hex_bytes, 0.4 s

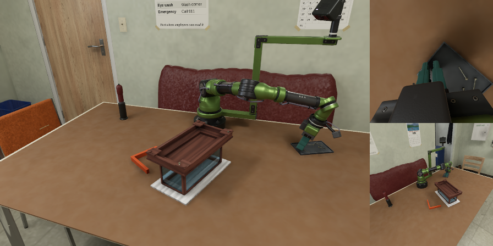R 488 600 979, -24 95 19, 58 -1 81, 10. Camera 625, -1 43 90, 100 3 0

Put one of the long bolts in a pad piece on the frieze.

7E280A86E800800800FFB
